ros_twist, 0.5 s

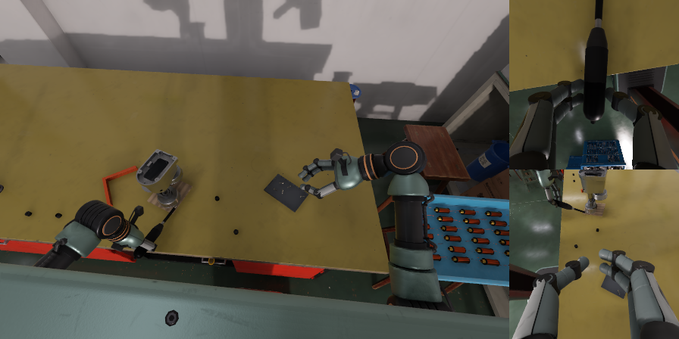R 439 -102 261, 6 77 -64, 100 -8 0, 14, tips 0 -16 146, 12 15 146, -12 15 146. L 269 370 74, 0 0 -100, -21 -98 0, 28, tips 0 23 145, 12 -22 147, -12 -21 146. Base. Camera 122 8 799, 54 5 -84, 10 -100 0

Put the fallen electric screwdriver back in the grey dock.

right_twist: {linear: {x: 0.000, y: 0.000, z: 0.000}, angular: {x: 0.00, y: 0.00, z: 0.00}}
right_gripper: {position: 0.014}
right_thumb: {thumb_x: 0.000, thumb_y: 0.000, thumb_z: 0.000}
right_index: {index_x: 0.000, index_y: 0.000, index_z: 0.000}
right_middle: {middle_x: 0.000, middle_y: 0.000, middle_z: 0.000}
left_twist: {linear: {x: 0.018, y: -0.005, z: 0.057}, angular: {x: 0.00, y: 0.00, z: 0.00}}
left_gripper: {position: 0.012}
left_thumb: {thumb_x: 0.000, thumb_y: 0.000, thumb_z: 0.000}
left_index: {index_x: 0.000, index_y: 0.000, index_z: 0.000}
left_middle: {middle_x: 0.000, middle_y: 0.000, middle_z: 0.000}
cmd_vel: {linear: {x: 0.000, y: 0.000}, angular: {z: 0.000}}
